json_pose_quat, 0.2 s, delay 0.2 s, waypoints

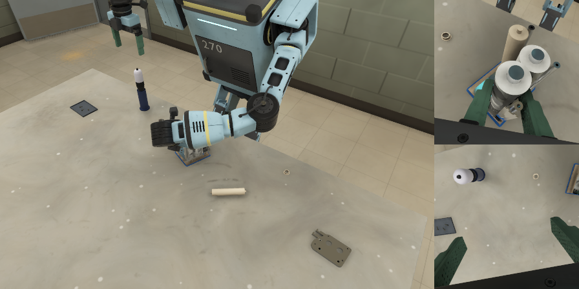R 358 -243 360, 0 0 -100, 0 100 0, 110. L 419 56 105, -69 -18 -70, -25 97 -1, 34. Base. Camera 1040 637 853, -60 -43 -67, -58 81 0
{"right": {"position": [0.358, -0.243, 0.360], "rotation": [0.001, 0.000, -1.000, 0.000], "gripper": 0.110}, "left": {"position": [0.419, 0.056, 0.105], "rotation": [0.382, 0.114, -0.916, 0.053], "gripper": 0.034}, "base": [0.000, 0.000, 0.000]}

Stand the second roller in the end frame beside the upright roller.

{"right": {"position": [0.358, -0.243, 0.361]}, "left": {"position": [0.419, 0.057, 0.097], "rotation": [0.383, 0.112, -0.915, 0.053], "gripper": 0.024}}
